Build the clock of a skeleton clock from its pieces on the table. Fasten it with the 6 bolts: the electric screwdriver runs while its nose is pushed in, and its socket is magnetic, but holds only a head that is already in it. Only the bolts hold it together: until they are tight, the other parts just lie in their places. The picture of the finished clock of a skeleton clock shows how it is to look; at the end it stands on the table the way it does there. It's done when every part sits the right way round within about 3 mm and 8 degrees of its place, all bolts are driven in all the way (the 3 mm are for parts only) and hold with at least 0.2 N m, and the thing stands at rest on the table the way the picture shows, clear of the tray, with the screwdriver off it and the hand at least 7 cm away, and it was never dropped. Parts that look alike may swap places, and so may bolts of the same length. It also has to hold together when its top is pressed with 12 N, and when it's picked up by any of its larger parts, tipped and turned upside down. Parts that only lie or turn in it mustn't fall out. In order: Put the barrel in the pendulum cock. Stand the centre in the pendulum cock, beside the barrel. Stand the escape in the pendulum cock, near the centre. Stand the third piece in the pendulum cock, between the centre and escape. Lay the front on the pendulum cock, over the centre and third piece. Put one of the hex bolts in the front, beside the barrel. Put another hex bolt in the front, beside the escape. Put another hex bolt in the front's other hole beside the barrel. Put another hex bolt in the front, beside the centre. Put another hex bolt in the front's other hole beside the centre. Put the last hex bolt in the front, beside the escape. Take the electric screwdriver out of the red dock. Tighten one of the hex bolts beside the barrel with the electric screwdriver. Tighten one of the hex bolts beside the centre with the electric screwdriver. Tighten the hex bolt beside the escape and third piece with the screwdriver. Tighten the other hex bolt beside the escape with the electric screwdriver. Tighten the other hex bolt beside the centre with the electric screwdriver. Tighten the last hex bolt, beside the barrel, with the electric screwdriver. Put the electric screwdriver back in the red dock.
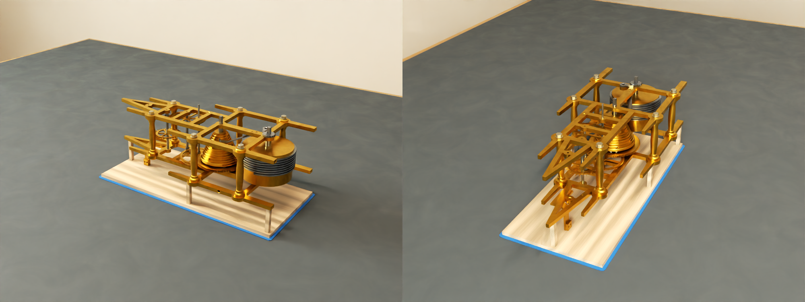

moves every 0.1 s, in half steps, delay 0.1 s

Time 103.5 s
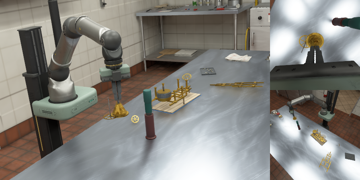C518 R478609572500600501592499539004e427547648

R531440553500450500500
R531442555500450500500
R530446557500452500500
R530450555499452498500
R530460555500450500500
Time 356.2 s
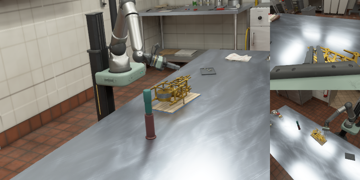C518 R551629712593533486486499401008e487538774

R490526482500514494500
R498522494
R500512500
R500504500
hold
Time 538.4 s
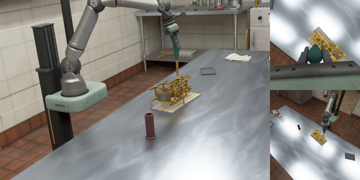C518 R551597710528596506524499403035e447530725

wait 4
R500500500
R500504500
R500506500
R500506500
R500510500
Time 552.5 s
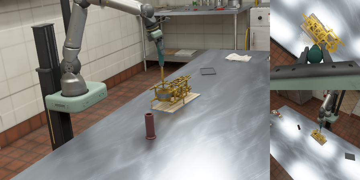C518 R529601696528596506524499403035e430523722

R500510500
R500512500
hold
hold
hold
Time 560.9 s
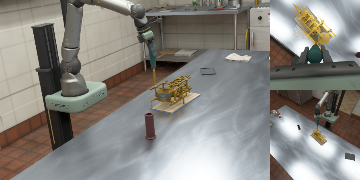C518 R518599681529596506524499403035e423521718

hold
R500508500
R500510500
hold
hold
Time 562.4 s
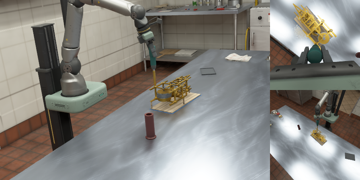C518 R518600681529596506524499403035e423521718

hold
hold
R502510499
hold
hold
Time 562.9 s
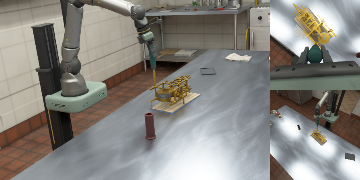C518 R518600681528596507524500403035e424521718

hold
R501510502
hold
hold
hold
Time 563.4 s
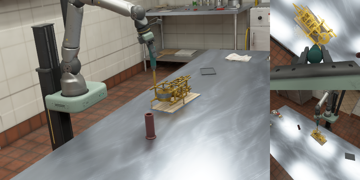C518 R518600681528596506524499403035e424521718

hold
hold
hold
Re499500492
hold
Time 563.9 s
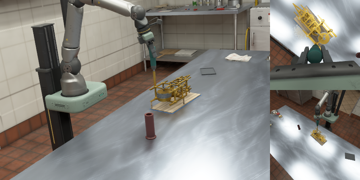C518 R518600681528596506524499403035e423521717

hold
hold
hold
hold
R500500500
R500490500
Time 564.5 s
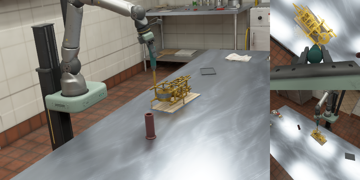C518 R518600681528596506524499403035e423521717

R501478497
R500464494
R497462473
R495470447
R492482420
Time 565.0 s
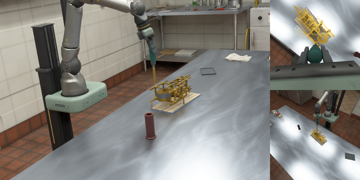C518 R517592675528596506524499403035e424521715

R489490406
R488496398
R488498398
R487498399
R486498397
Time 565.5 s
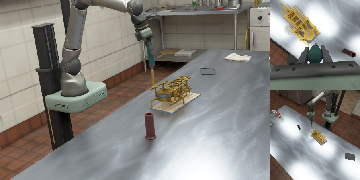C518 R514591648528596507524499403035e432525706

R486498397
R484500398
R485498400
R487496399
R487496401
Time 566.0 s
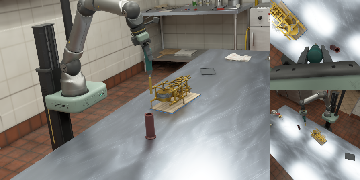C518 R510590620528596507524499403035e441535689

R487498399
R488498398
R490502402
R491518425
R493536449
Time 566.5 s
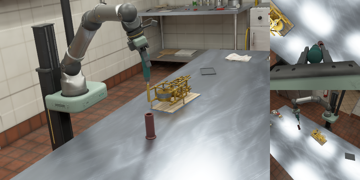C518 R507591596528596507524500403035e446552667

R498536475
R497526492
R498512501
R498502501
hold
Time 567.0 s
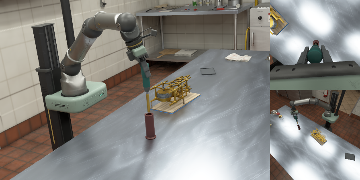C518 R507598591528596506524499403035e446554665

hold
hold
hold
hold
R500498500
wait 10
R500500500
R500508500
R498516501
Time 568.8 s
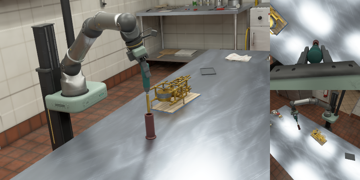C518 R507599591528596506524499403035e446554665

R498520501
R500524500
R503532501
R503540501
R500552500
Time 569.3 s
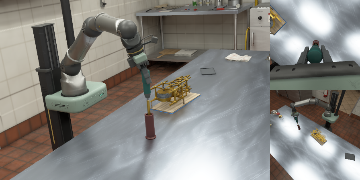C518 R507609591528596506524499403035e447554666

R498560501
R498558501
R498550501
R500542500
R500532500
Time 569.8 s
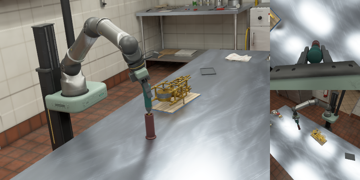C518 R507624591528596506524499403035e448555666

R498522501
R498514501
R500506500
hold
hold
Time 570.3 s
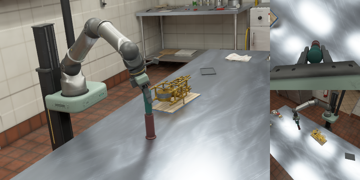C518 R507627591528596506524499403035e448555666

hold
hold
hold
R500500500500500500525
hold
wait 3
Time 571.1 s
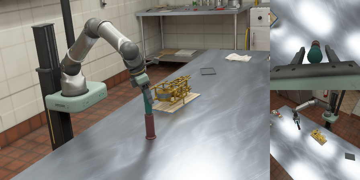C518 R507626591528596506524499403060e449555666

R498492501
R494482500
R490462497
R487444494
R487436494
R490440497
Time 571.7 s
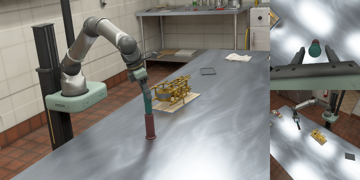C518 R504617590528596506524499403060e446553667

R495456498
R496472499
hold
hold
R500500500
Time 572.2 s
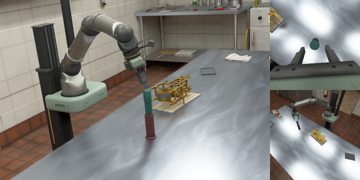C518 R503608590528596506524499403060e445552667

hold
hold
hold
hold
hold
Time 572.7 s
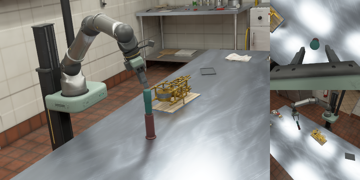C518 R503608590528596506524499403060e445552667

hold
hold
hold
hold
hold
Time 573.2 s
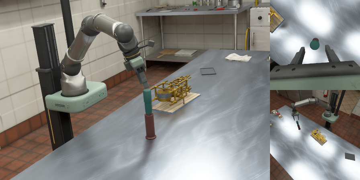C518 R503608590528596506524499403060e445552667

done
